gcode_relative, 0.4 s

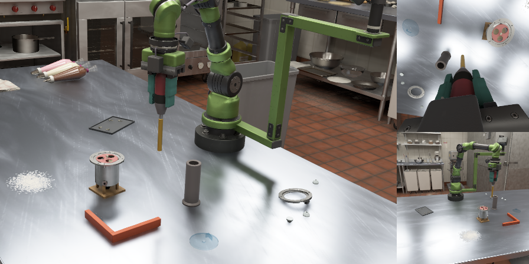R 382 221 272, 0 0 -100, 44 -90 0, 36. Camera 1037 1230 657, -57 -74 -36, -81 59 6

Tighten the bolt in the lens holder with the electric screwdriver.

G91 G1 X58.8 Y-61.5 Z-2.9 A-0.3 B0.1 C-7.1 S25.5
